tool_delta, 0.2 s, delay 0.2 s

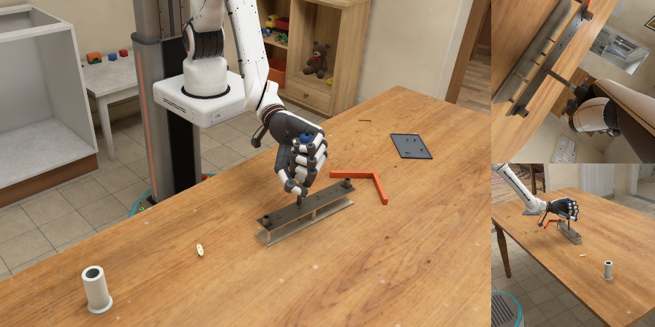R 109 553 752, -25 20 -95, 96 15 -22, 0, tips 49 91 145, 29 59 91, 7 55 93, -14 51 86, -32 49 81. Base. Camera 717, 1 55 84, 100 -1 0

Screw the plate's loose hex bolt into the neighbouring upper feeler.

R500500500500500500500t500501500i501508493m500509493r500509493l499509491 B500500500
